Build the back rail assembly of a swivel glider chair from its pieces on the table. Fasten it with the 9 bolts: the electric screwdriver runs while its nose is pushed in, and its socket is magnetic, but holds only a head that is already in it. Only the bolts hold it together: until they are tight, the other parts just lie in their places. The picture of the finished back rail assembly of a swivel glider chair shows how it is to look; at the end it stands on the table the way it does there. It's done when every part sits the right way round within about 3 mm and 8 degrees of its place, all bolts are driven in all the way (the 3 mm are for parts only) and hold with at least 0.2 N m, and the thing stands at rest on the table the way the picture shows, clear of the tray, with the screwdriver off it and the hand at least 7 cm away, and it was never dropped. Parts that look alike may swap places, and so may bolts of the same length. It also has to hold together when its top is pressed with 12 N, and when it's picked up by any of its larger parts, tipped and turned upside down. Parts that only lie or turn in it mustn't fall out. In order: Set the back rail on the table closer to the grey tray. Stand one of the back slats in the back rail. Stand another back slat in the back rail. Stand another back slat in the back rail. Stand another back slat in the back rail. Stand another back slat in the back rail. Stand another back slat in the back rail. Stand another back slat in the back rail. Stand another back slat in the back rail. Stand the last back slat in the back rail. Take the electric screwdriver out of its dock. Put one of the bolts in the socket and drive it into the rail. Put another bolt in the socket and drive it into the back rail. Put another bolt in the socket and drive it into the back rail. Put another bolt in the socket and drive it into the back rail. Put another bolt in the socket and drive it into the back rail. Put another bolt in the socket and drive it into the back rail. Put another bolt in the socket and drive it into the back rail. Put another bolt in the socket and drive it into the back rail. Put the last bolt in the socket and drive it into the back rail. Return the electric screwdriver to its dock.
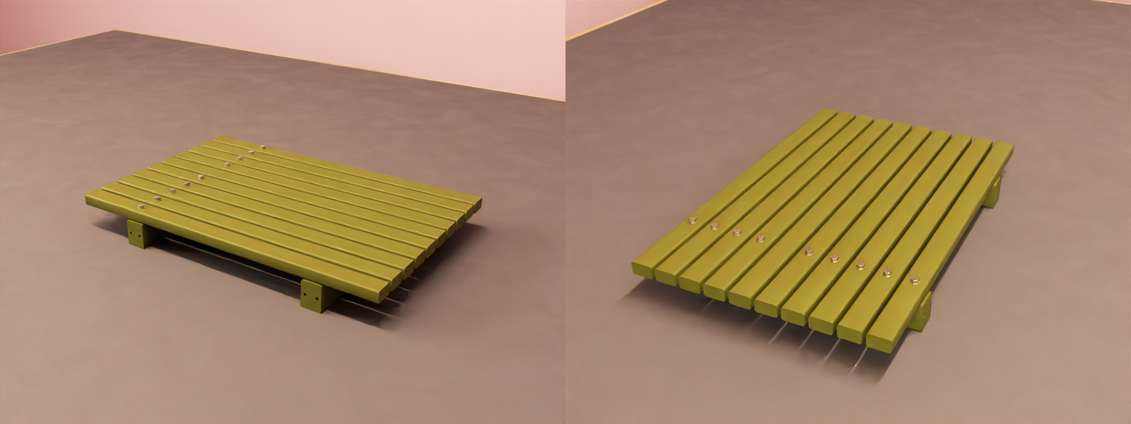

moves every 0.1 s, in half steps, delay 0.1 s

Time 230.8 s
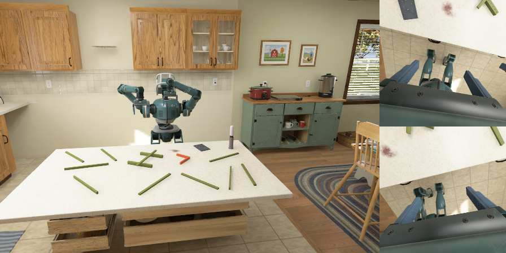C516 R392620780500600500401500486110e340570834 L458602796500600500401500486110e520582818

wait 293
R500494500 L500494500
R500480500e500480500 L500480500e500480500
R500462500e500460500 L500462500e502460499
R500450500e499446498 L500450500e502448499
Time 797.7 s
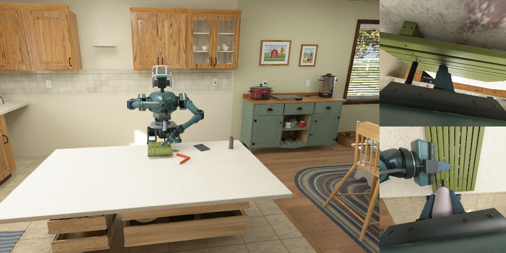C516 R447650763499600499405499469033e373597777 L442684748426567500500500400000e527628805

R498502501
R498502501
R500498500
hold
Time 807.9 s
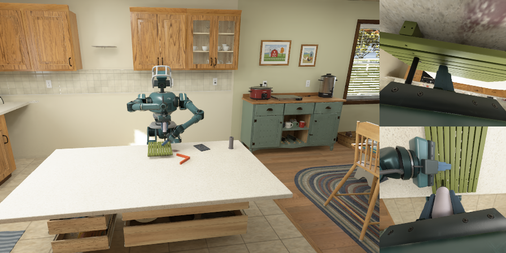C516 R447653763500600499405500469033e373602777 L442684748426567500500500400000e527628805

hold
R500510500
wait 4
Re499528498
hold
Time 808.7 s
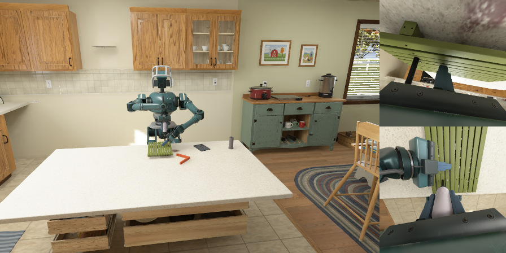C516 R447652763500600499405500469033e373604776 L442683748426567500500500400000e527627805

hold
hold
hold
hold
hold
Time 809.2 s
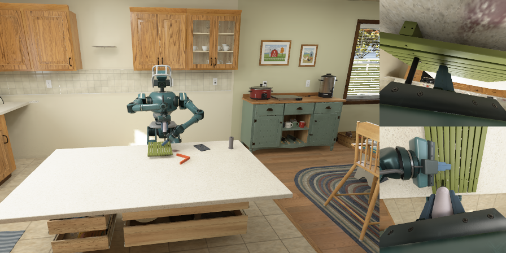C516 R447653763500600499405500469033e373605776 L442684748426567500500500400000e527627805

hold
hold
hold
hold
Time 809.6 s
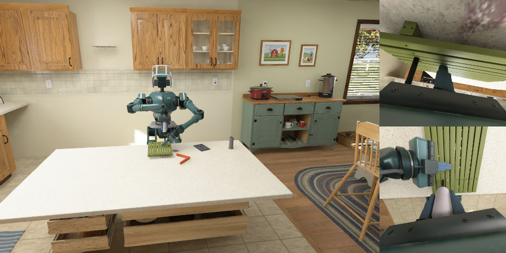C516 R447653763500600499405500469033e373605776 L442684748426567500500500400000e527627805

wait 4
R500508500
R500504500
R498496501 L501502502
R501490502
R500486500
R500480500
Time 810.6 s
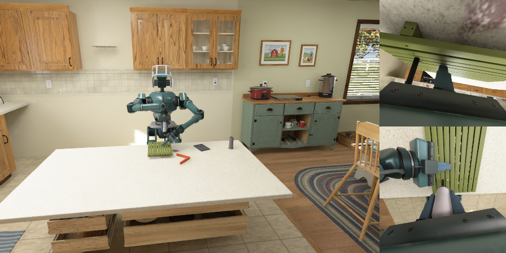C516 R447652763500600499405500469033e373605776 L442684748426567500500500400000e527627805

R500476500
R500486500 L500492500
L500476500500500500514
L520462504511490495511
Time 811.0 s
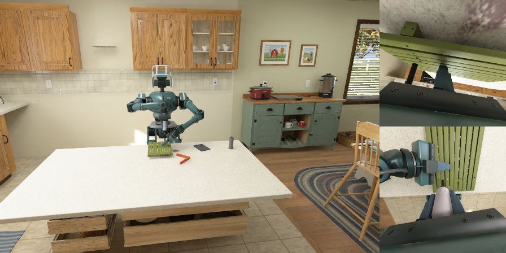C516 R447648763500600499405500469033e373603776 L442683748426567500500501400000e528626805

L546460514525476487500
R501492502 L570474519537462479500
R503484503 L583494523544452476500
R507460506 L592506524546446475500
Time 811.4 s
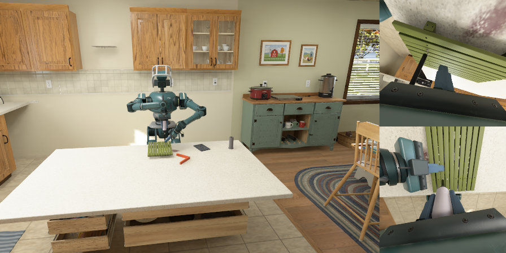C516 R447647763500600499405500469033e373603776 L455676752436577500527522406010e536615808

R510434508 L594506523545442473500
R511414510e515438509 L596506522542440472500
R513408509e517420514 L594506523538438472500e527450525
R512414508e515420518 L596504522536436473500
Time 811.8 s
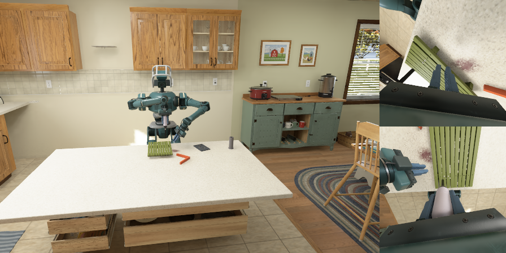C516 R449631765500600500405500469033e376591778 L475678756452588500568537437011e543605814

R510424508 L598502521531432472500
R506448508e510460513 L599506523529432471500
R505466506 L597504524524432471500
R503482503e503480507 L596502527521430473500
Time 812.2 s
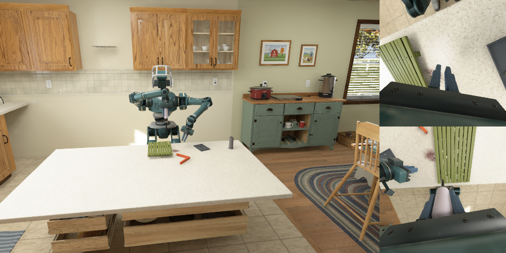C516 R451620766500600499405500469033e379581781 L493678761469595500593531479011e548596820

R501492502 L595504529518428472500e527490536
L596508527514428472500e530510537
L596510522510428473500
L581516518507440477500e519516527
